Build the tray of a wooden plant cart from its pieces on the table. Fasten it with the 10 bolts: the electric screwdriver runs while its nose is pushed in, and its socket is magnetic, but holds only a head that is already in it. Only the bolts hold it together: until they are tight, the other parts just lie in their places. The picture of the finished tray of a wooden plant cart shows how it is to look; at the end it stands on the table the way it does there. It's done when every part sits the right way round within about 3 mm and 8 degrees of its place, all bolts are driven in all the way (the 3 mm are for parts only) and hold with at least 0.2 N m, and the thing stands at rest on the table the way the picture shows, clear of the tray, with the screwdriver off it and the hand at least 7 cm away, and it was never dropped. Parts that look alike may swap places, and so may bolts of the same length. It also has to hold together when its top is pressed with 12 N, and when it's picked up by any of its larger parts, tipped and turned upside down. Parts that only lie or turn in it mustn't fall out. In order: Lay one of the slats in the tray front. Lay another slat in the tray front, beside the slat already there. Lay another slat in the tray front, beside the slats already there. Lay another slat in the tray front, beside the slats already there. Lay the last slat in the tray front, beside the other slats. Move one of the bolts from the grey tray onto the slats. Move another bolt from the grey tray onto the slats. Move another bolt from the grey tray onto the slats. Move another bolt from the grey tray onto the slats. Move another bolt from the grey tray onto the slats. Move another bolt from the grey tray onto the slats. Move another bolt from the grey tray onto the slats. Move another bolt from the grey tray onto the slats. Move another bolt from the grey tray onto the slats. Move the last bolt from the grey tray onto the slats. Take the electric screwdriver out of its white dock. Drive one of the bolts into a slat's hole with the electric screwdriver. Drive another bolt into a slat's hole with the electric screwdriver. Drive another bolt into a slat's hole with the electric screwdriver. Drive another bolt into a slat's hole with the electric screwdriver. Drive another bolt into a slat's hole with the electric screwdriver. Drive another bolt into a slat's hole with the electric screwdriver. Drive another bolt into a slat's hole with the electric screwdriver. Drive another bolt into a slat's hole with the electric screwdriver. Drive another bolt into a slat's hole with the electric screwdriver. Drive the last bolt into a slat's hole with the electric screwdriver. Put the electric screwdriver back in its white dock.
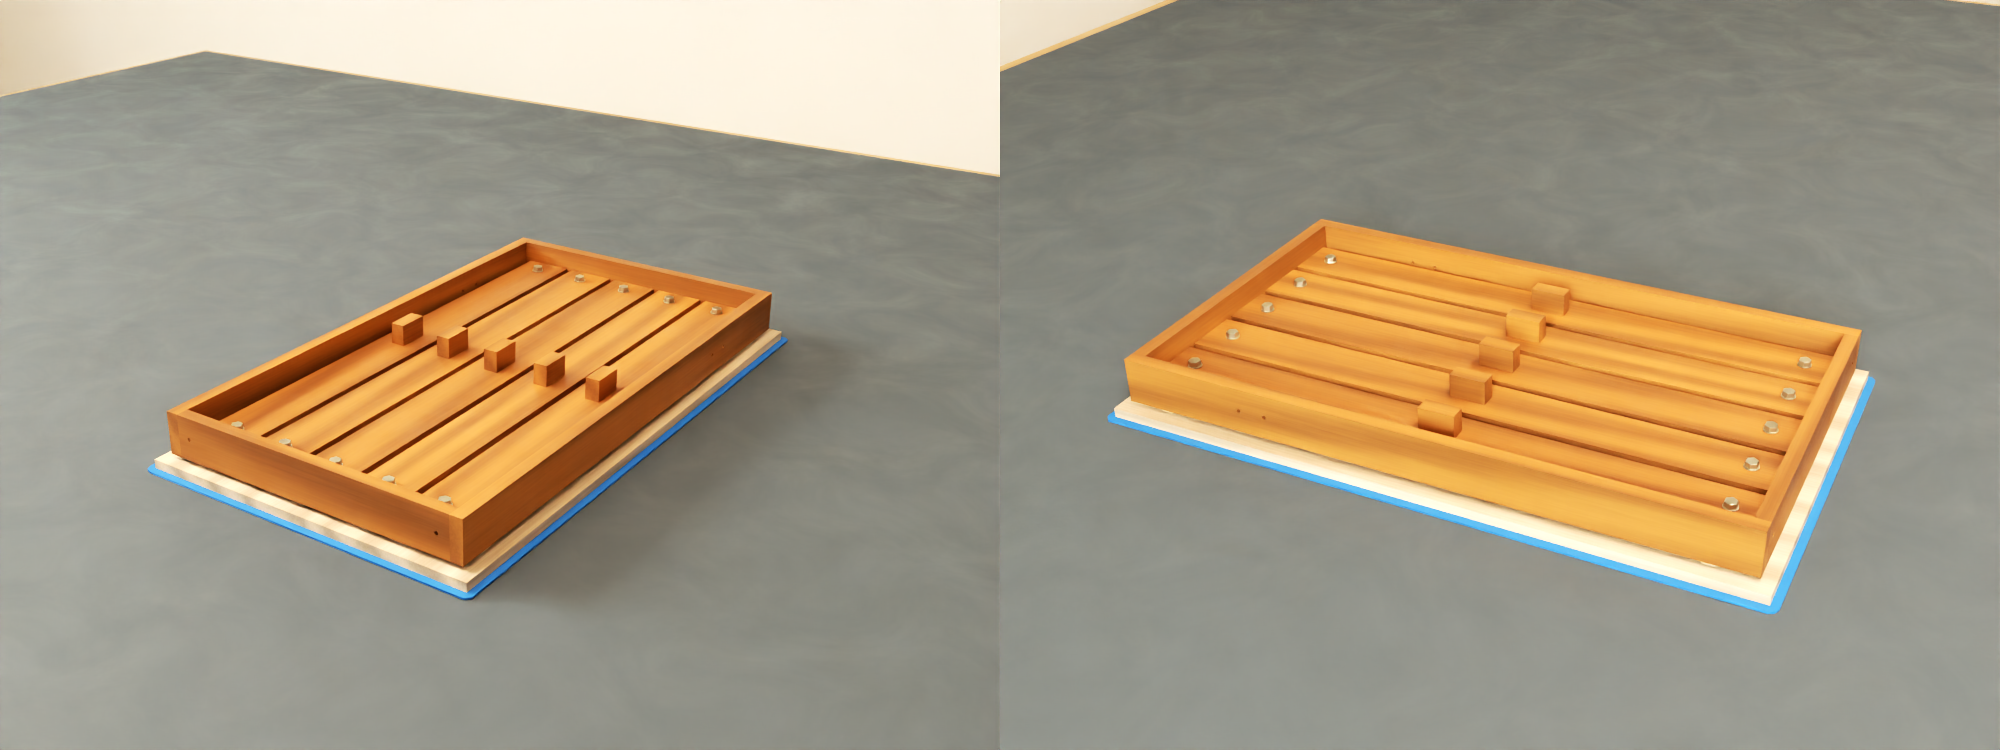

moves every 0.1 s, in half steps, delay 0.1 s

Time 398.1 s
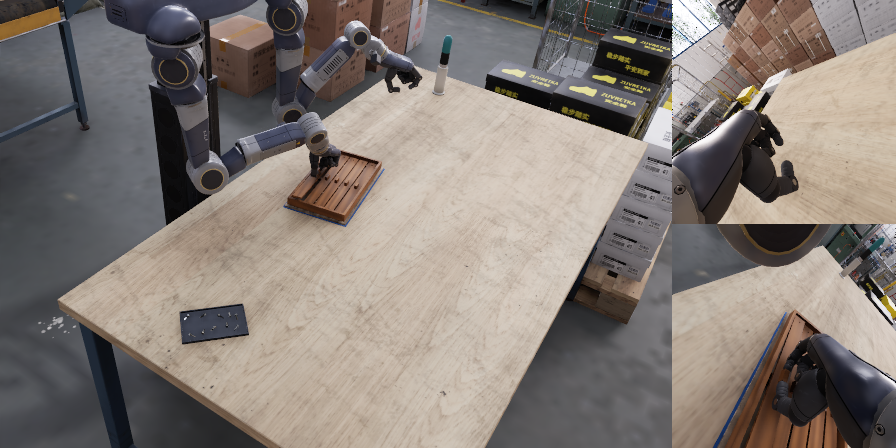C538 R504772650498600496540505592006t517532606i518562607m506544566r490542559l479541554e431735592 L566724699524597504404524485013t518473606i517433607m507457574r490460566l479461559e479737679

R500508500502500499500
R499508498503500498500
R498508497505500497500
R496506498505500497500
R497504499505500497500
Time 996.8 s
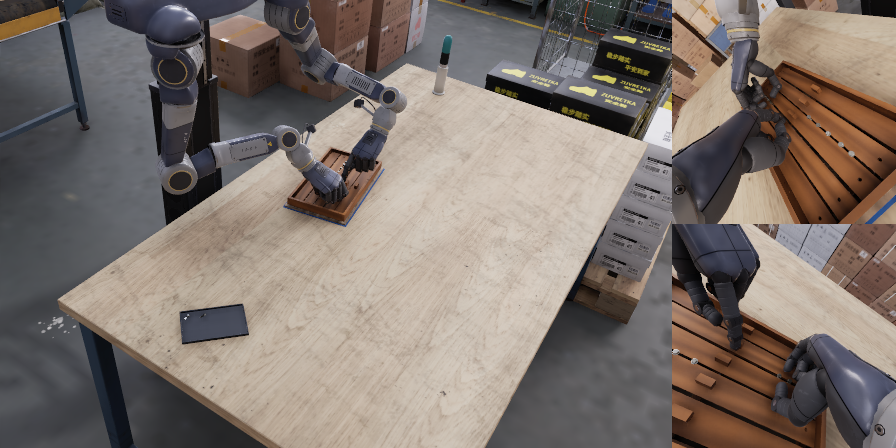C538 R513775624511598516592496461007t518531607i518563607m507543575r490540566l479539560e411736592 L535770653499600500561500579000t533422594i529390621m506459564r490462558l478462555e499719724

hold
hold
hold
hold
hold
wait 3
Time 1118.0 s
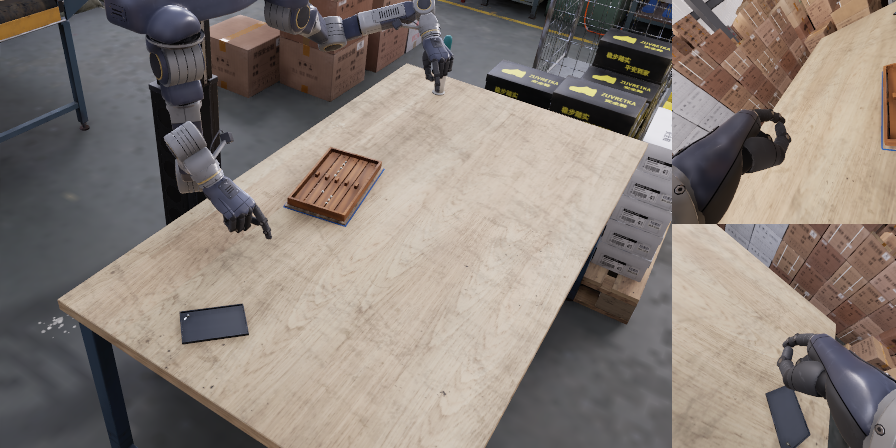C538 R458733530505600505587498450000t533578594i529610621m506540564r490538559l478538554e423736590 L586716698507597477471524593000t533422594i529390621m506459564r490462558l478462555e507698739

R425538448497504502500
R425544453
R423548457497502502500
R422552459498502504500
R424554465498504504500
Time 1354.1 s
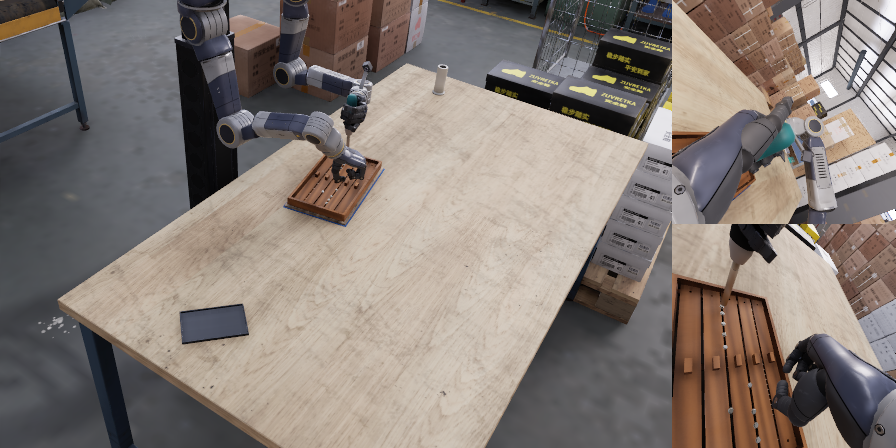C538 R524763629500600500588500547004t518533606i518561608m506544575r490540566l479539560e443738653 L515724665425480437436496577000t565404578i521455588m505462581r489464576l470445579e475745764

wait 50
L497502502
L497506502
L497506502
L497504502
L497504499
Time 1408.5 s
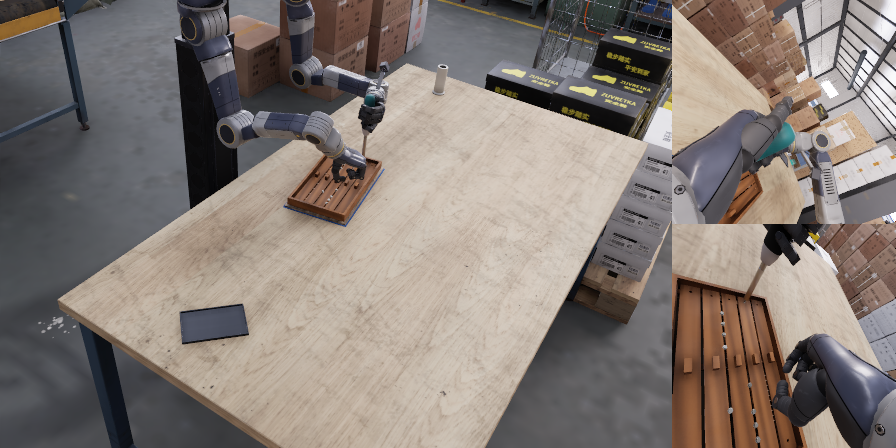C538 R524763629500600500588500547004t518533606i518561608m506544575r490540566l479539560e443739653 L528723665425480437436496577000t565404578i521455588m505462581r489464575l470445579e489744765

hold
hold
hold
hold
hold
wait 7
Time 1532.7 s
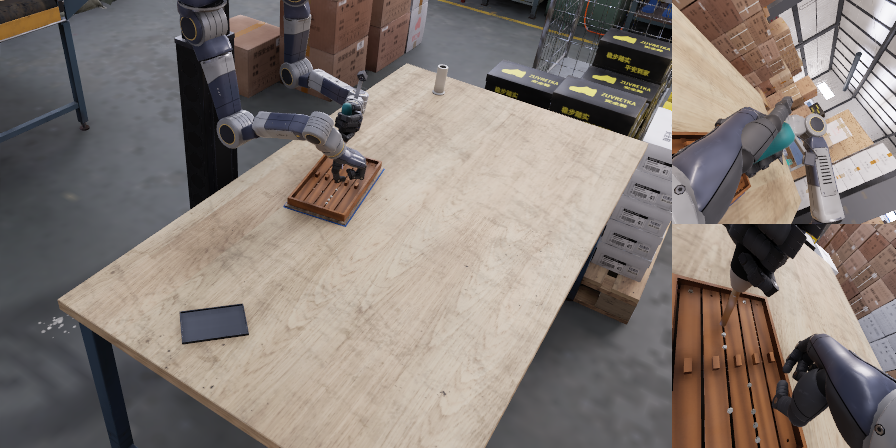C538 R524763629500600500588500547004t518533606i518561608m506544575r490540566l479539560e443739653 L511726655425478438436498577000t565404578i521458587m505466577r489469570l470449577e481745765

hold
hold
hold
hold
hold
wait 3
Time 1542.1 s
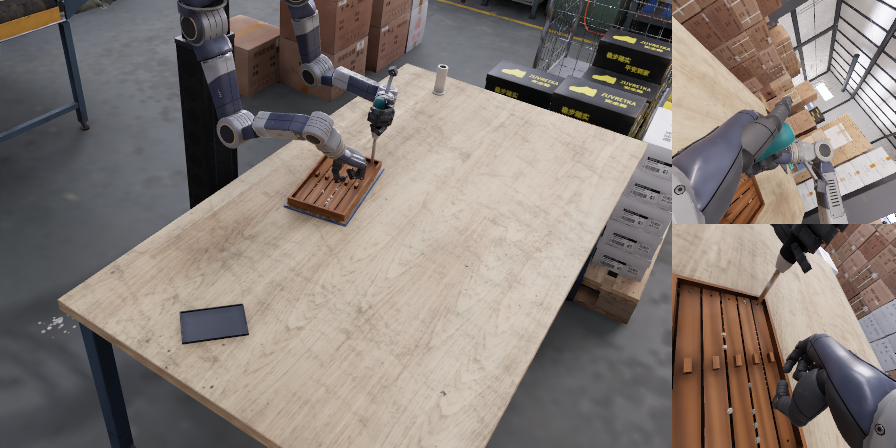C538 R524763629500600500588500547004t518533606i518561608m506544575r490540566l479539560e443738653 L535724662425478438436500577000t565404578i521458587m505466577r489469570l470449577e498742765

hold
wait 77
L498502501
L498506501
L498508501
L497506502
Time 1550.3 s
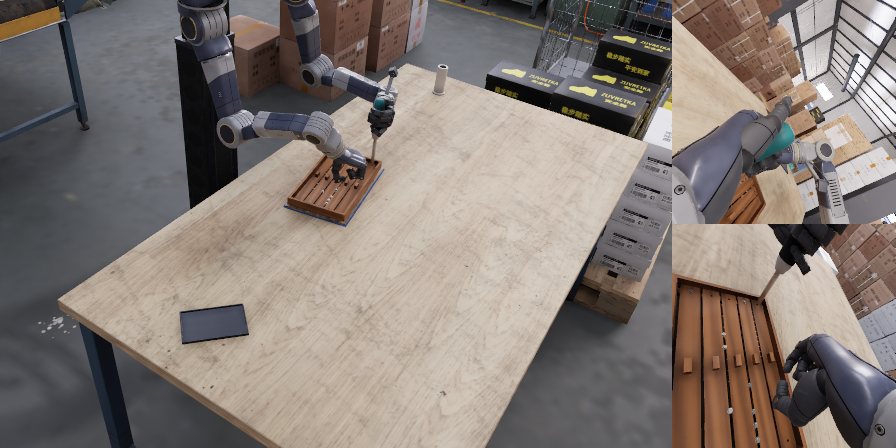C538 R524763629500600500588500547004t518533606i518561608m506544575r490540566l479539560e443738653 L535725662425478438436500577000t565404578i521458587m505466577r489469570l470449577e498742765

L497508502
L498508501
L500508500
hold
hold
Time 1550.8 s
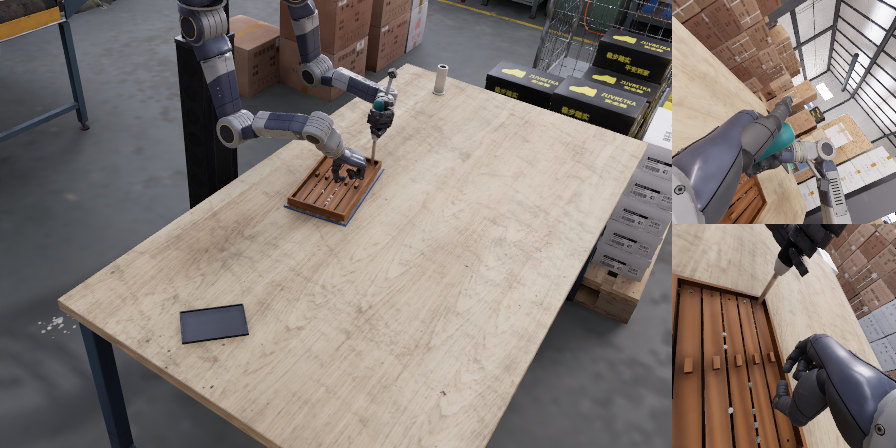C538 R524763629500600500588500547004t518533606i518561608m506544575r490540566l479539560e443738653 L535726662425479438436500577000t565404578i521458587m505466577r489469570l470449577e498742765

L500506500
hold
hold
hold
hold
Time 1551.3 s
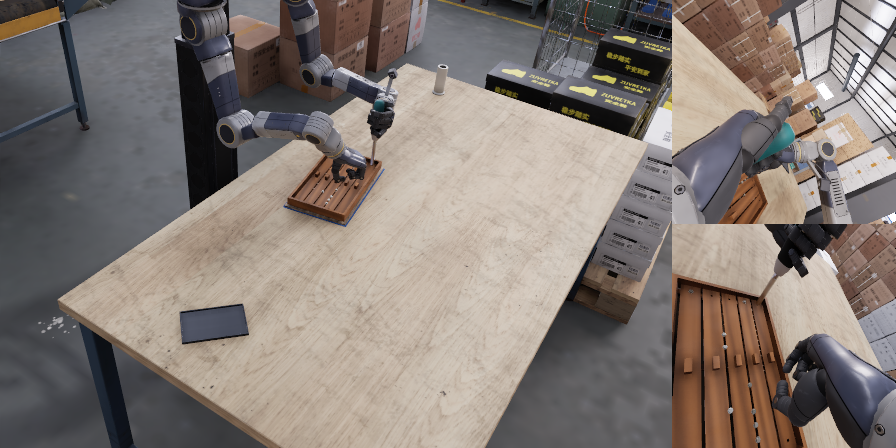C538 R524763629500600500588500547004t518533606i518561608m506544575r490540566l479539560e443738653 L535726662425479438436500577000t565404578i521458587m505466577r489469570l470449577e498742765

L498506501
hold
hold
L498506501
hold
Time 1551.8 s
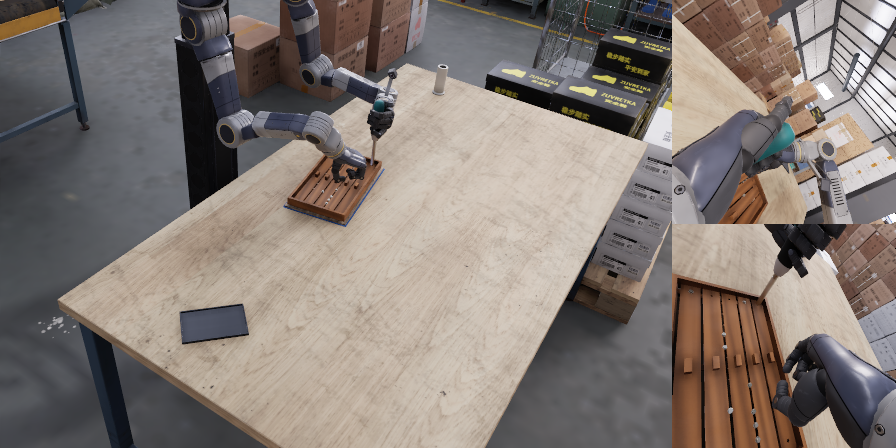C538 R524763629500600500588500547004t518533606i518561608m506544575r490540566l479539560e443738653 L535726662425479438436500577000t565404578i521458587m505466577r489469570l470449577e498742765

hold
hold
hold
L498506501
hold
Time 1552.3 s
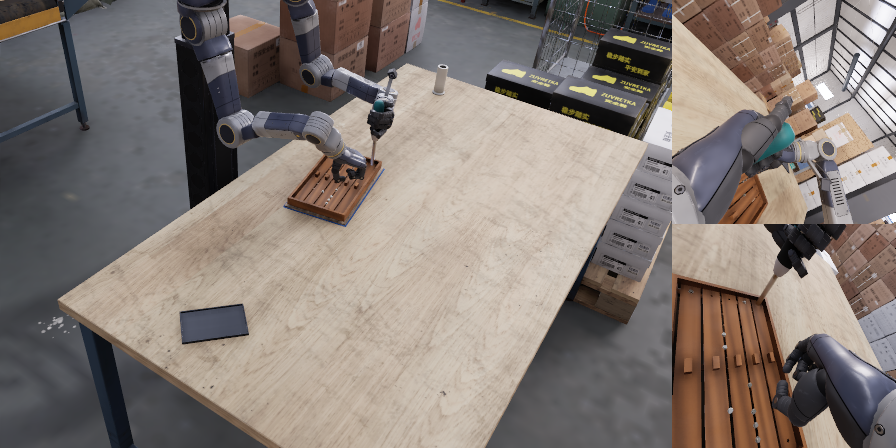C538 R524763629500600500588500547004t518533606i518561608m506544575r490540566l479539560e443738653 L535726662425479438436500577000t565404578i521458587m505466577r489469570l470449577e498742765

L499506503
hold
hold
L500506500
hold
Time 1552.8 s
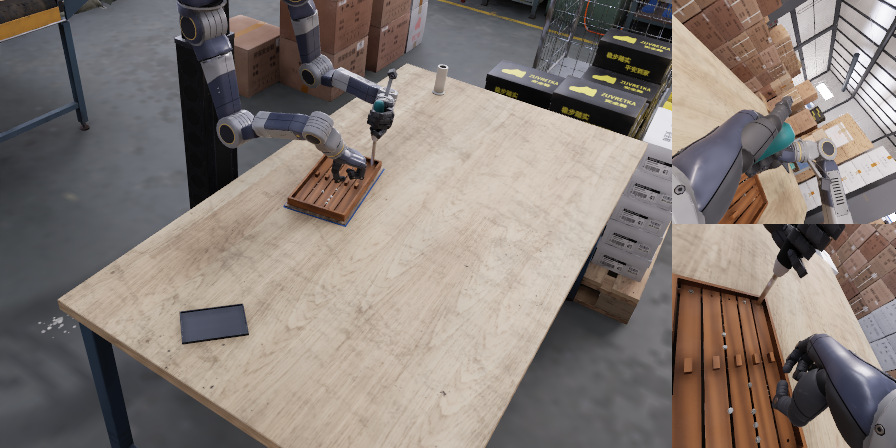C538 R524763629500600500588500547004t518533606i518561608m506544575r490540566l479539560e443738653 L535726662425479438436500577000t565404578i521458587m505466577r489469570l470449577e498743765

hold
L498506501
hold
hold
hold
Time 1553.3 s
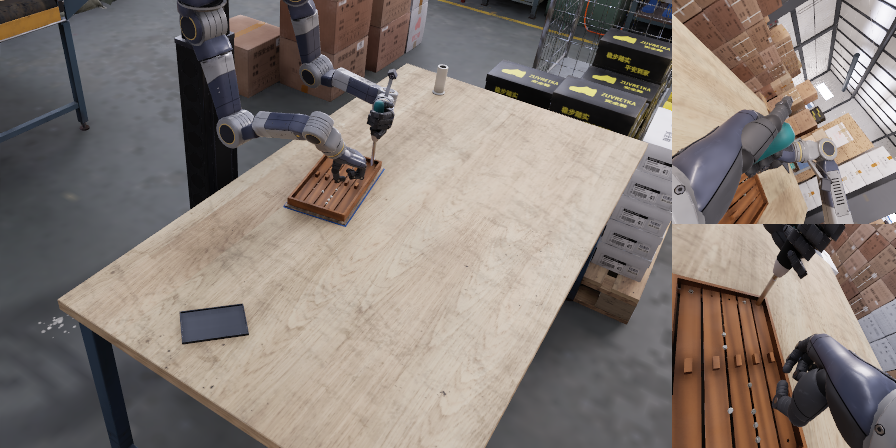C538 R524763629500600500588500547004t518533606i518561608m506544575r490540566l479539560e443738653 L535726662425479438436500577000t565404578i521458587m505466577r489469570l470449577e498742765

L498508501
hold
hold
hold
hold
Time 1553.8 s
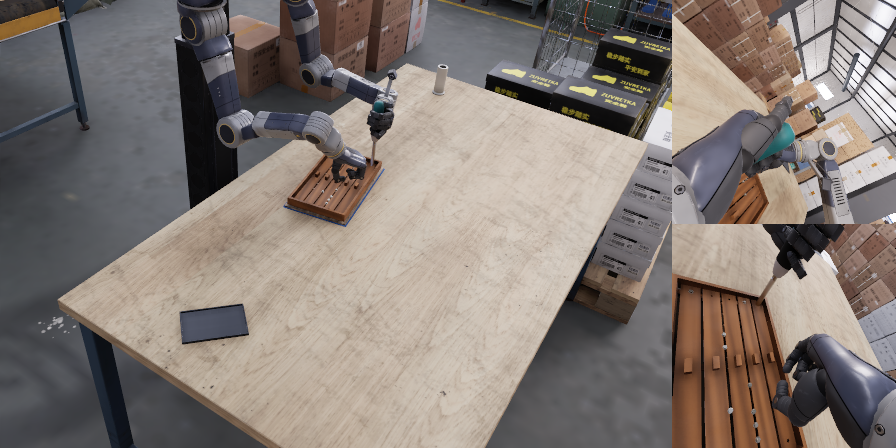C538 R524763629500600500588500547004t518533606i518561608m506544575r490540566l479539560e443738653 L534727662425479438436500577000t565404578i521458587m505466577r489469570l470449577e498743765

hold
hold
hold
hold
hold
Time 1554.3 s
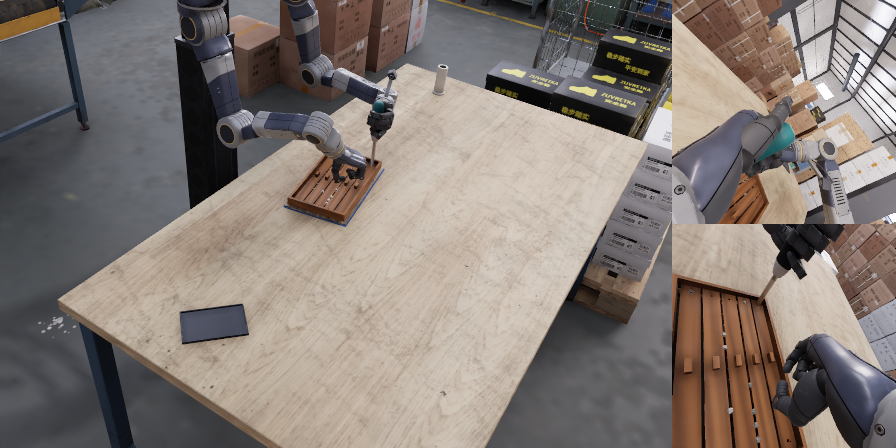C538 R524763629500600500588500547004t518533606i518561608m506544575r490540566l479539560e443738653 L534727662425479438436500577000t565404578i521458587m505466577r489469570l470449577e498743765

L498508501
L498506501
hold
hold
hold
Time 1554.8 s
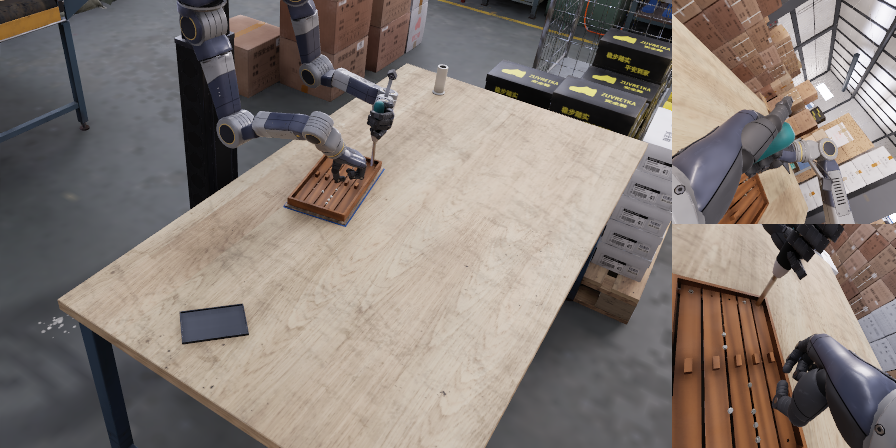C538 R524763629500600500588500547004t518533606i518561608m506544575r490540566l479539560e443738653 L535727662425479438436500577000t565404578i521458587m505465577r489469570l470449578e498743764

hold
hold
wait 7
L498504501
L498500501
L485500502500500493500
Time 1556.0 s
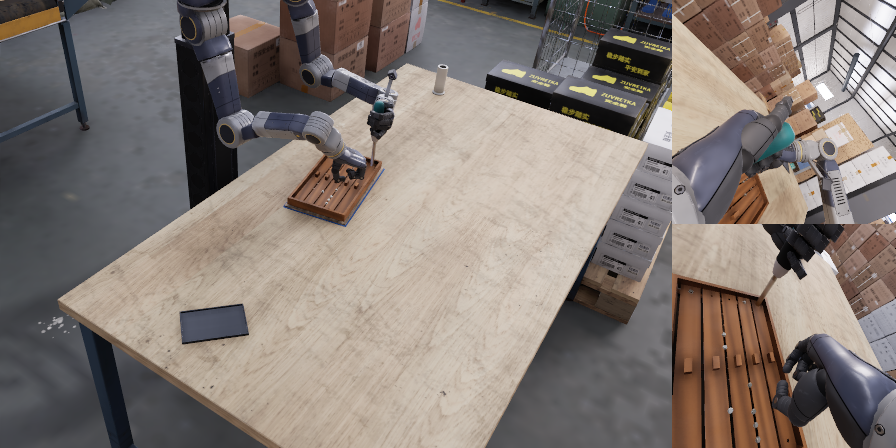C538 R524763629500600500588500547004t518533606i518561608m506544575r490540566l479539560e443738653 L535727662425479438436500577000t565404578i521458587m505465577r489469570l470449578e498742764

L460506504499500477500
L443512503497500466500
L438518504498500463500
L438520504500500462500
L443522503499500465500
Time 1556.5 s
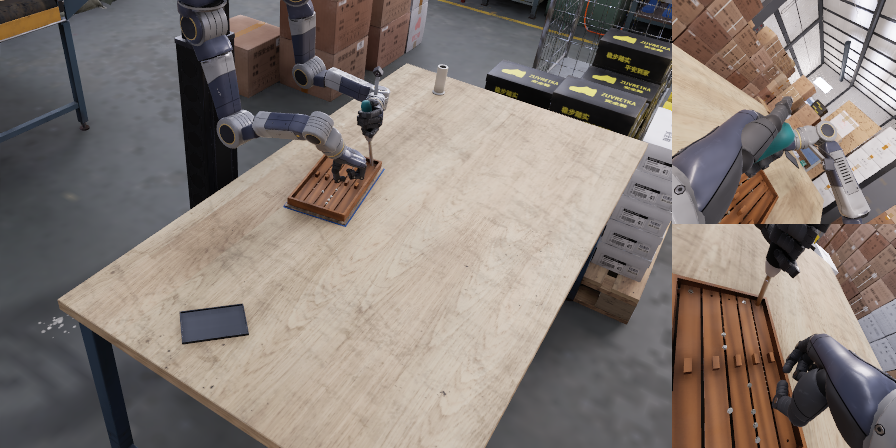C538 R524763629500600500588500547004t518533606i518561608m506544575r490540566l479539560e443738653 L524729662422495438438515577000t565404578i521458587m505466577r489469570l470449577e490744765

L456520504498500471500
L469514503499500479500
L485498502
L504478502500500504500
L511472498503500512500
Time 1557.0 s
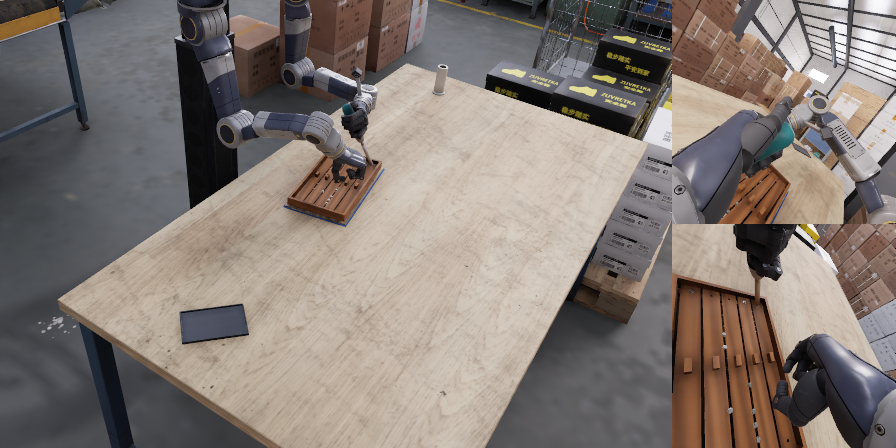C538 R524763629500600500588500547004t518533606i518561608m506544575r490540566l479539560e443738653 L514734663423512438443530577000t565404578i521458587m505466577r489469570l470449577e482745765

L502480492501500513500
L490486485501500516500
L482484478501500521500
L478480473501500528500
L479478471500500531500
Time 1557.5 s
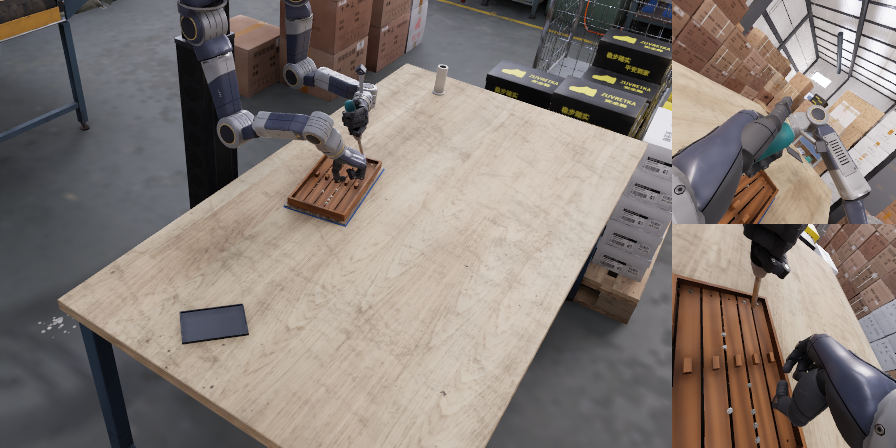C538 R524763629500600500588500547004t518533606i518561608m506544575r490540566l479539560e443738653 L514729659422501438439520577000t565404578i521458587m505466577r489469570l470449577e483745765

L479480471502500529500
L480480472503500527500
L483486477501498521500
L489496486501498513500
L494502494500500507500
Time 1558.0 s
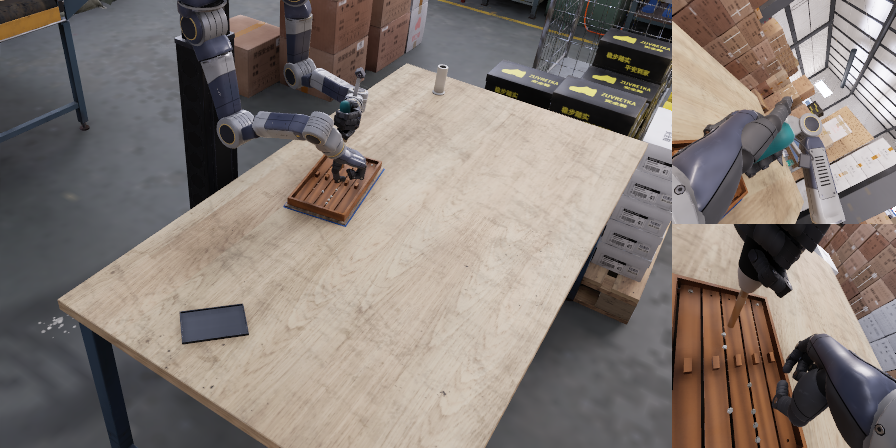C538 R524763629500600500588500547004t518533606i518561608m506544575r490540566l479539560e443738653 L509723651424481438436502577000t565404578i521458587m505466577r489469570l470449577e484745764

L497500499499500503500
hold
hold
hold
hold
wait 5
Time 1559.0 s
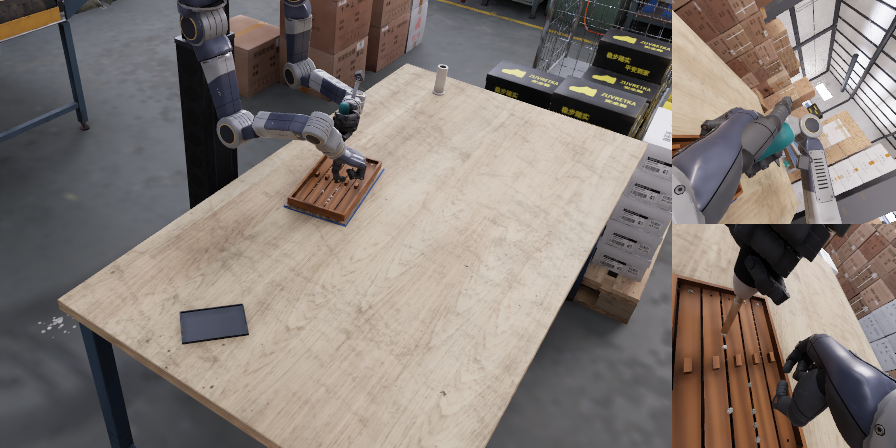C538 R524763629500600500588500547004t518533606i518561608m506544575r490540566l479539560e443738653 L508723650425478438436500577000t565404578i521458587m505466577r489469570l470449577e483745764

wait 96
L498502501
L498504501
L498504501
L498504501
hold
hold
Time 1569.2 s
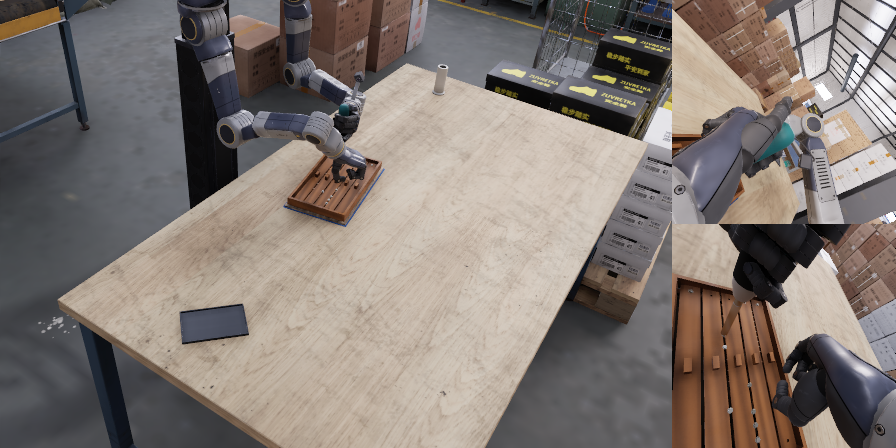C538 R524763629500600500588500547004t518533606i518561608m506544575r490540566l479539560e443738653 L508725650425478438436500577000t565404578i521458587m505466577r489469570l470449577e483745764

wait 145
L499498503
L499496503
L499498503
L499500503
hold
hold
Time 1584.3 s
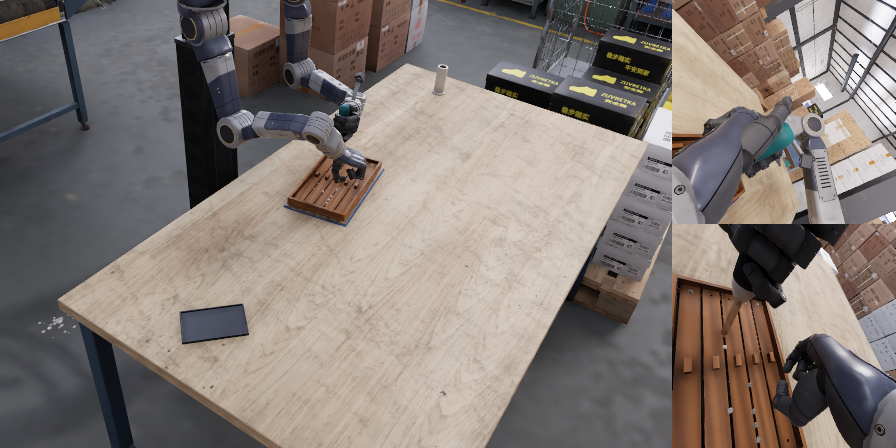C538 R524763629500600500588500547004t518533606i518561608m506544575r490540566l479539560e443738653 L509725651425478438436500577000t565404578i521458587m505466577r489469570l470449577e483745764

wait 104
L498500501
L498502501
L497502499
hold
L497502499
L497504499
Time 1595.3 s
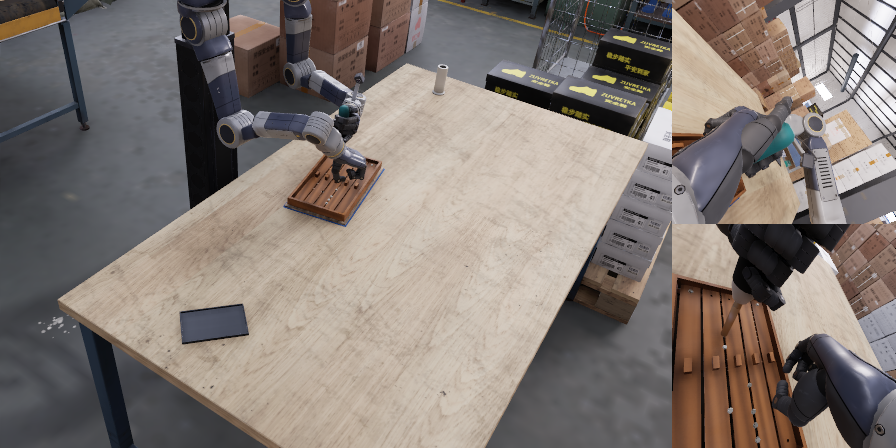C538 R524763629500600500588500547004t518533606i518561608m506544575r490540566l479539560e443738653 L509725650425478438436500577000t565404578i521458587m505466577r489469570l470449577e483745764

hold
L498504501
L498504501
hold
L498504501
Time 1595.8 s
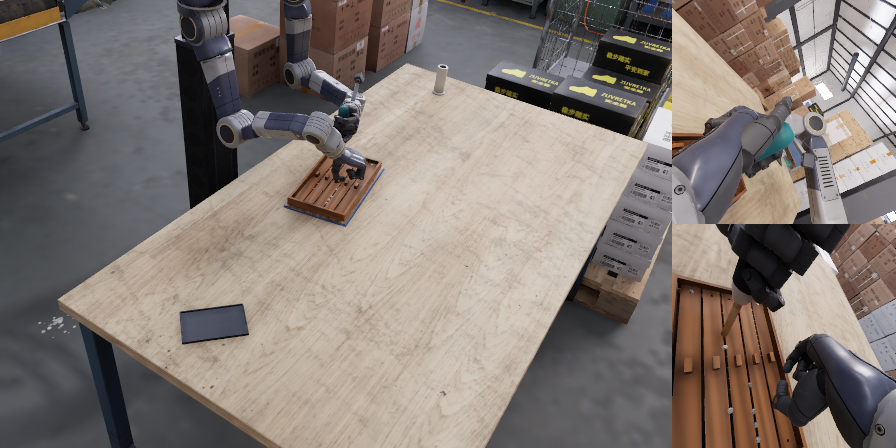C538 R524763629500600500588500547004t518533606i518561608m506544575r490540566l479539560e443738653 L508726650425478438436500577000t565404578i521458587m505466577r489469570l470449577e484745764

hold
hold
L498504501
hold
hold
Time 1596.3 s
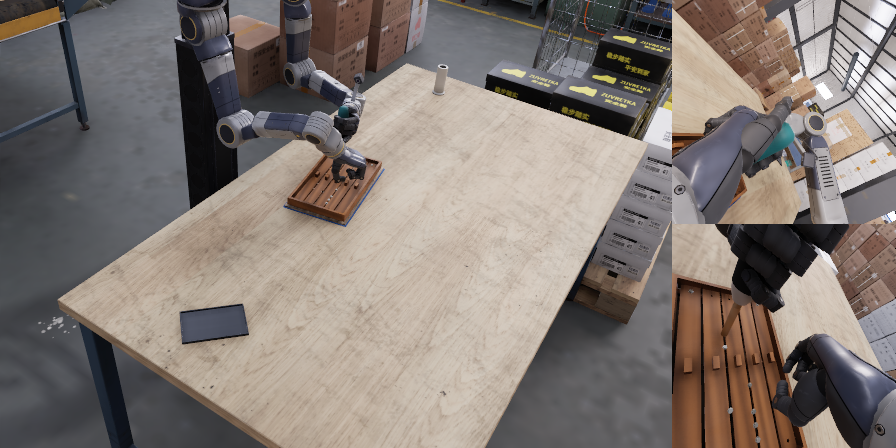C538 R524763629500600500588500547004t518533606i518561608m506544575r490540566l479539560e443738653 L508726650425479438436500577000t565404578i521458587m505466577r489469570l470449577e484745764

hold
L498506501
hold
hold
hold
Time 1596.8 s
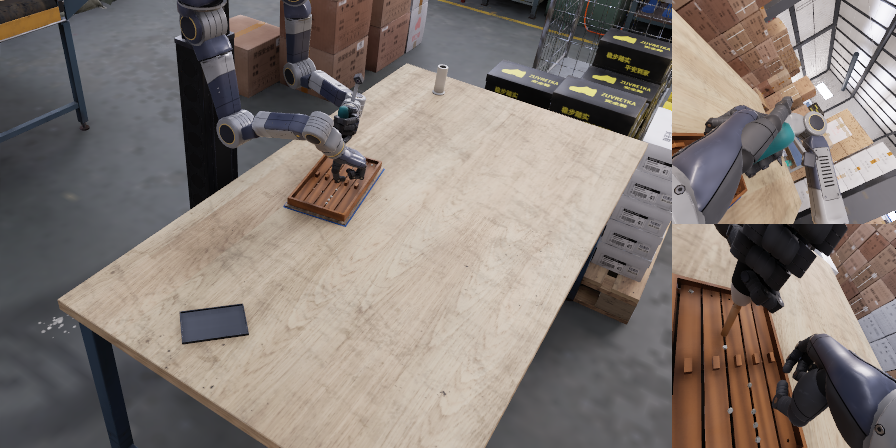C538 R524763629500600500588500547004t518533606i518561608m506544575r490540566l479539560e443738653 L508726650425479438436500577000t565404578i521458587m505466577r489469570l470449577e484745764

hold
L498504501
hold
hold
hold
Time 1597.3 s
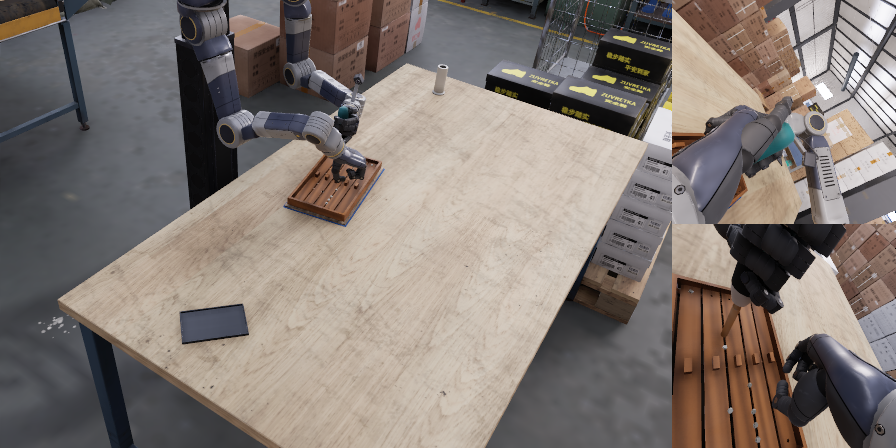C538 R524763629500600500588500547004t518533606i518561608m506544575r490540566l479539560e443738653 L508726650425479438436500577000t565404578i521458587m505466577r489469570l470449577e484745764

L498500501
L499498503
L502498503
L502498503
hold
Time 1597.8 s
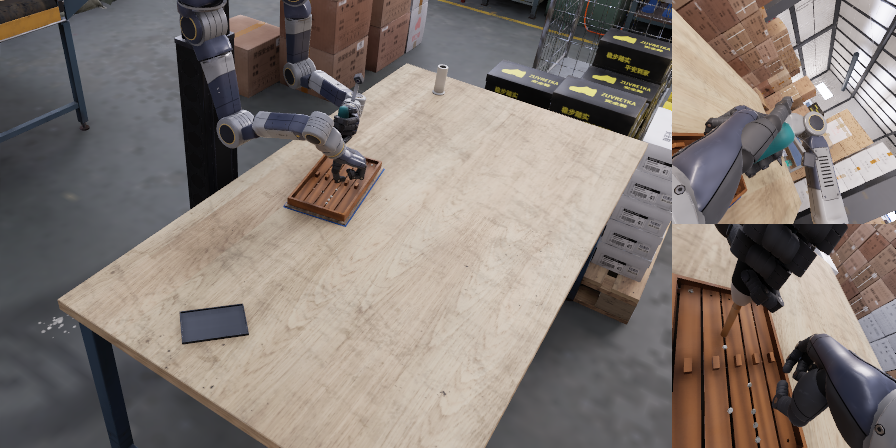C538 R524763629500600500588500547004t518533606i518561608m506544575r490540566l479539560e443738653 L508726650425478438436500577000t565404578i521458587m505466577r489469570l470449577e484745764

hold
hold
hold
hold
hold
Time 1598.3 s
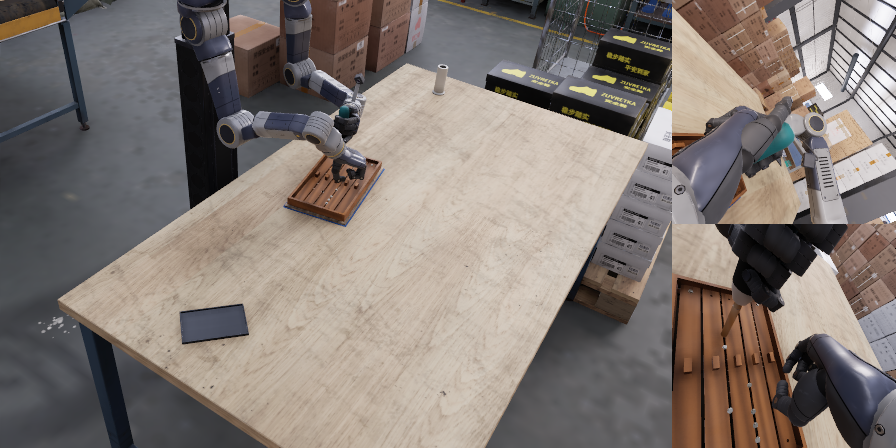C538 R524763629500600500588500547004t518533606i518561608m506544575r490540566l479539560e443738653 L509726650425478438436500577000t565404578i521458587m505466577r489469570l470449577e484745764

hold
hold
hold
hold
hold
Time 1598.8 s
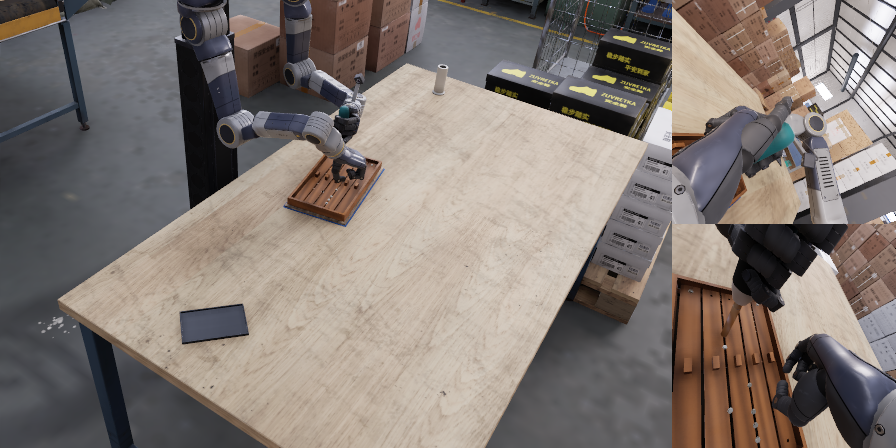C538 R524763629500600500588500547004t518533606i518561608m506544575r490540566l479539560e443738653 L509726650425478438436500577000t565404578i521458587m505466577r489469570l470449577e484745764

hold
hold
hold
hold
hold
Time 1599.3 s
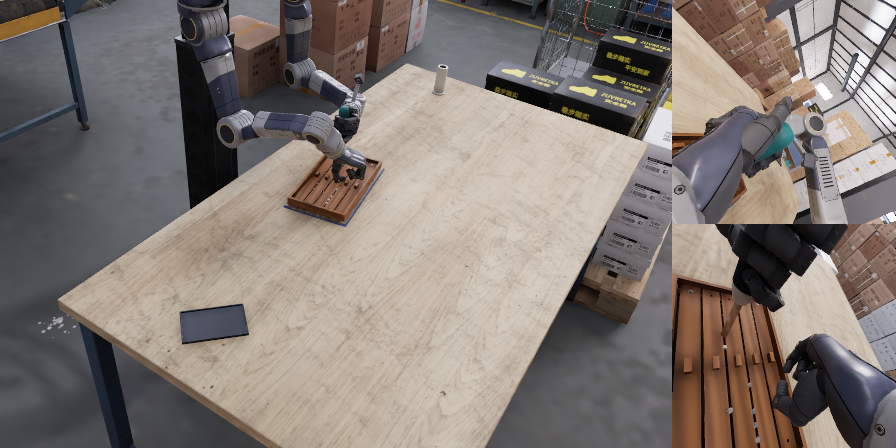C538 R524763629500600500588500547004t518533606i518561608m506544575r490540566l479539560e443738653 L509726650425478438436500577000t565404578i521458587m505466577r489469570l470449577e484745764

hold
hold
hold
hold
hold
